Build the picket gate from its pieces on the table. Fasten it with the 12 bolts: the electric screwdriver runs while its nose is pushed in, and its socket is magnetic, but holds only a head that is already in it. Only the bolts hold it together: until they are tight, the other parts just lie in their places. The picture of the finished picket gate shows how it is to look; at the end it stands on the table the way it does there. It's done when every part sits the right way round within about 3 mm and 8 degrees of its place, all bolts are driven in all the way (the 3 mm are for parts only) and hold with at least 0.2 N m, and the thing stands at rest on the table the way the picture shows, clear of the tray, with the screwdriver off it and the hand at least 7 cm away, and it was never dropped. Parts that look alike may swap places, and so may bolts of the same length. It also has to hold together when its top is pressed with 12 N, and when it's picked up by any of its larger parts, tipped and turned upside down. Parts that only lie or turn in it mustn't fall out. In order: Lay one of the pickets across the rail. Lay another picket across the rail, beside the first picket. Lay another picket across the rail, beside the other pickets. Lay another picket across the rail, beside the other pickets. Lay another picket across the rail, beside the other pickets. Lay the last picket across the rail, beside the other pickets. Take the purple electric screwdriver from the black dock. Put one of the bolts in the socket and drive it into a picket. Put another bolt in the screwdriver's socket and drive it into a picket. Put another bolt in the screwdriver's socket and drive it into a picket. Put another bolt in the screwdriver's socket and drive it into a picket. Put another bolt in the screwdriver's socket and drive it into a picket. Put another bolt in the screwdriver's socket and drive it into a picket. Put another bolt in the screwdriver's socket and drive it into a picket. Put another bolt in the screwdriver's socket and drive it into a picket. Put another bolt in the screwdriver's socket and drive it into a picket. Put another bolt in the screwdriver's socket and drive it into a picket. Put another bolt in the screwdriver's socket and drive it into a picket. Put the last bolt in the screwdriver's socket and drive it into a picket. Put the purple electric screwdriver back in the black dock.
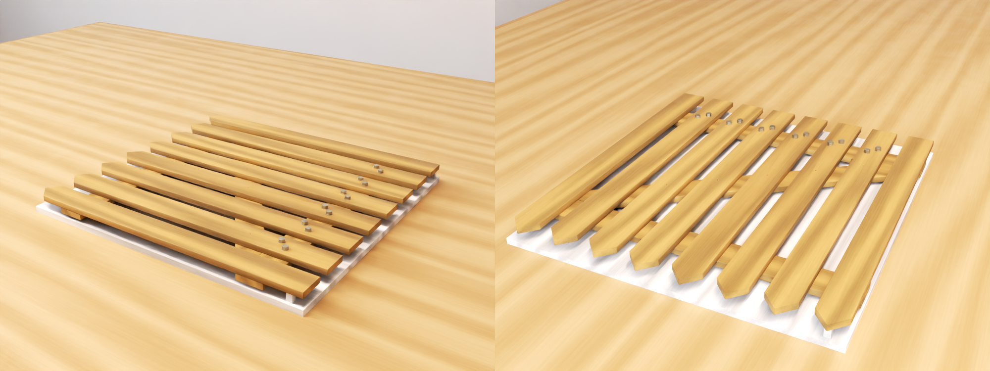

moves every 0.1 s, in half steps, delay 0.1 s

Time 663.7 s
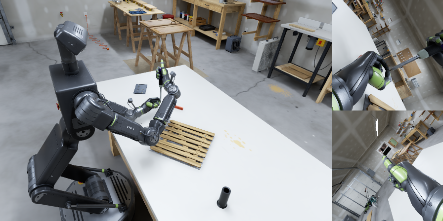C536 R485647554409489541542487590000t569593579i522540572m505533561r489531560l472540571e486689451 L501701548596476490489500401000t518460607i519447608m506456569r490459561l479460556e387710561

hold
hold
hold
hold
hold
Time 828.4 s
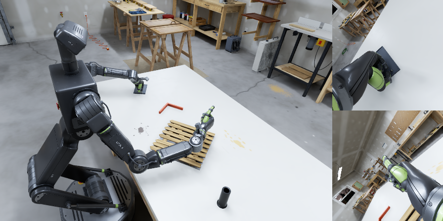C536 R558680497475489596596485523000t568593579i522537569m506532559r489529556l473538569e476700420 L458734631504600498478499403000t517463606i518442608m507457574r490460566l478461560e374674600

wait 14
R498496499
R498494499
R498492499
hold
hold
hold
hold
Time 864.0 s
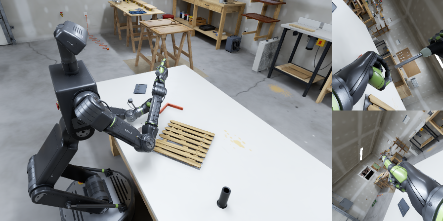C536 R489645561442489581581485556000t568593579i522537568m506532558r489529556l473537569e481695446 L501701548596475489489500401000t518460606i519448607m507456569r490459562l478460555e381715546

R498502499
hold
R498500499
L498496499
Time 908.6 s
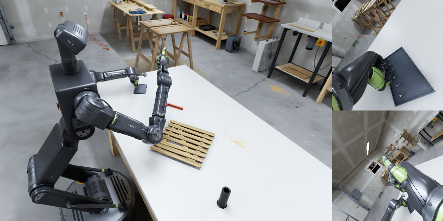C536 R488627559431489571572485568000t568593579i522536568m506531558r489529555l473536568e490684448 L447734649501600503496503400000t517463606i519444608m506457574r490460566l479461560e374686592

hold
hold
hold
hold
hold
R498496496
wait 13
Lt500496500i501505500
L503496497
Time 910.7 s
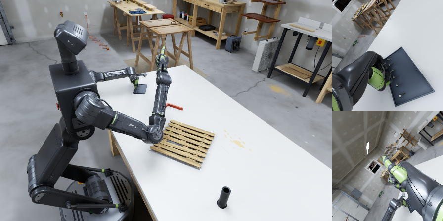C536 R487627559430489571572485568000t568593579i522536568m506531558r489529555l473536568e490684449 L448734649501600503496503400000t517463606i519444608m506457574r490460566l479461560e374686592

L507496495t500496500
L508498494t500500499i500501499
L511498493t500499499i500502499m500500498r500499498l500500498
L511498493t500498499m500500497r500500497l500500497
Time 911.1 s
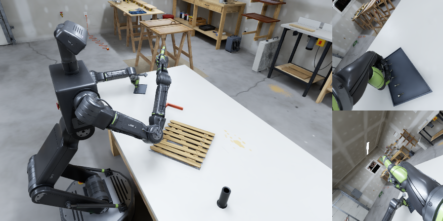C536 R487627559430489571572485568000t568593579i522536568m506531558r489529555l473536568e490684449 L449734648501600503496503400000t517460606i519447608m506457574r490460566l479461560e376687592

L508498494i500502499m500500497
L504502495m500500498r500499498l501500498
L500506497m500500498
L498506496r500499499
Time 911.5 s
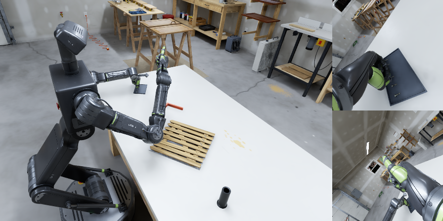C536 R487627559430489571572485568000t568593579i522536568m506531558r489529555l473536568e490684449 L451735648501600503496503400000t517460606i519448608m506456571r490459563l479461557e377687591

L498504496r500500499
L500496497
hold
hold
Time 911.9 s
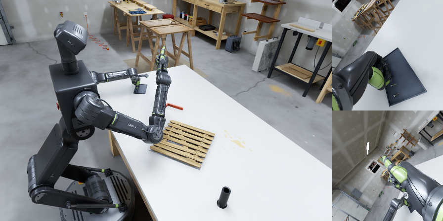C536 R487627559430489571572485568000t568593579i522536568m506531558r489529555l473536568e490684449 L451735648501600503496503400000t517460606i519448608m507456569r490459562l479461556e377687591

hold
hold
hold
hold
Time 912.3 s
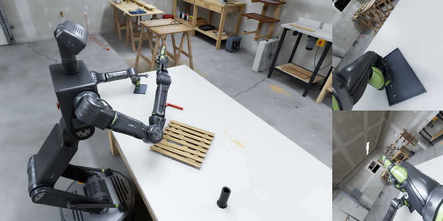C536 R487627559430489571572485568000t568593579i522536568m506531558r489529555l473536568e490684449 L451735648501600503496503400000t517460606i519448608m507456569r490459562l479461556e377687591

hold
L500498497
hold
L505498497
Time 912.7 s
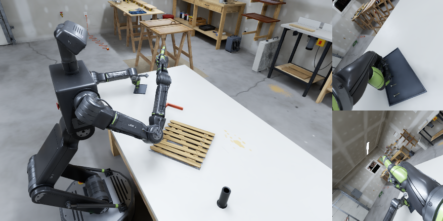C536 R487627559430489571572485568000t568593579i522536568m506531558r489529555l473536568e490684449 L451735648501600503496503400000t517460606i519448608m507456569r490459562l479461556e377687591

L511498496
L514498496
L515498497
L517496498
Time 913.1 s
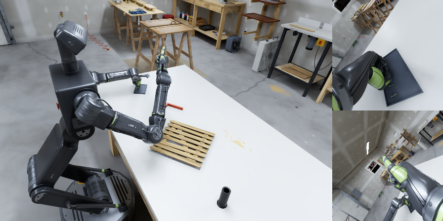C536 R487627559430489571572485568000t568593579i522536568m506531558r489529555l473536568e490684449 L453736647501600503496503400000t517460606i519448608m507456569r490459562l479461556e381688591

L518496497
L518496497
L517496496
L514492496
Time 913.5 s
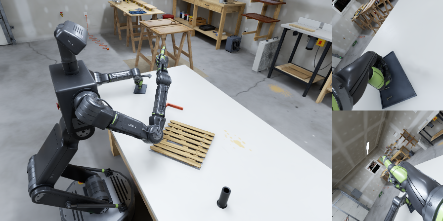C536 R487627559430489571572485568000t568593579i522536568m506531558r489529555l473536568e490684449 L457736647501600503496503400000t517460606i519448608m507456569r490459562l479461556e384688590

L510486498
L505480491500506500500t500500499i500500499m500500501r500500501
L498474483500514500500t500504500i499496500m500500502r500500502l500500502
L492468472500522500500t500507501i499492500r500501503
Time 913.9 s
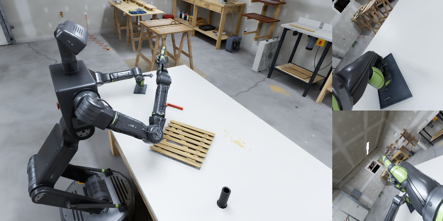C536 R488627559430489571572485568000t568593579i522536568m506531558r489529555l473536568e490684449 L459733646501600503492503400000t517460606i519447608m507456570r490459562l479461556e384687591

L489466460500530500500t500506500m500500502r500500502
L487464453500536500500m500500502r500500502l500500502
L487466453499536502500m500500502
L487466453499536502500m500500502
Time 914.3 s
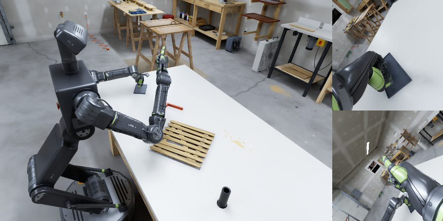C536 R487627559430489571572485568000t568593579i522536568m506531558r489529555l473536568e490684449 L457727639501600503473503404003t517466606i518440608m507456572r490460565l479461558e376686592

L487466450499538502500
L487466450499538502500
L487466453499538502500e456468516
L487466453497538500500
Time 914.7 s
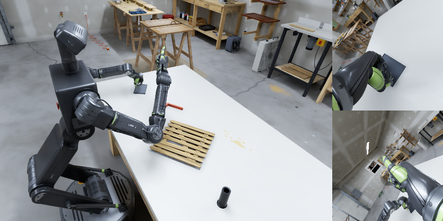C536 R487627559430489571572485568000t568593579i522536568m506531558r489529555l473536568e490684449 L455720629501600502448502415003t517466606i518440608m507457574r490460566l479461560e366682595

L487466450498538499500
L487466450498538499500
L487466453499538502500
L488466454499538502500
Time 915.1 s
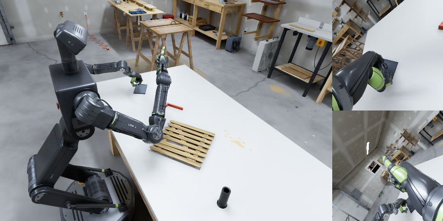C536 R487627559430489571572485568000t568593579i522536568m506531558r489529555l473536568e490684449 L452714619501600501426502433003t517466606i518440608m507457574r490460566l479461560e357675597

L488466454499538502500
L487466453499538502500
L487466453498536499500
L488466451498536499500
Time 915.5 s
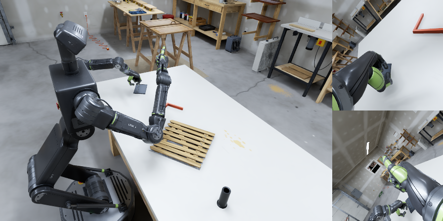C536 R487627559430489571572485568000t568593579i522536568m506531558r489529555l473536568e490684449 L450706608500600501409501460003t517466606i518440608m507457574r490460566l479461560e350665600

L488466451499538502500
L488466451499538502500
L487466453499536502500
L487466453499536502500
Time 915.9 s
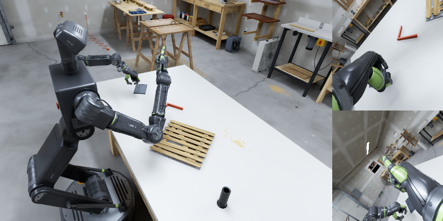C536 R487627559430489571572485568000t568593579i522536568m506531558r489529555l473536568e490684449 L448700599500600500401500483003t517466606i518440608m507457574r490460566l479461560e348660601

L487468456497534500500
L491476464498528499500
L495484475500518500500
L496490486500510500500
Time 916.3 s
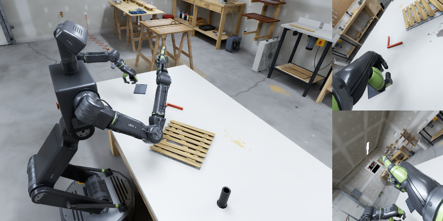C536 R487627559430489571572485568000t568593579i522536568m506531558r489529555l473536568e490684449 L445694590500600499400500507003t517466606i518440608m507457574r490460566l479461560e346656601

L498494493
hold
hold
hold
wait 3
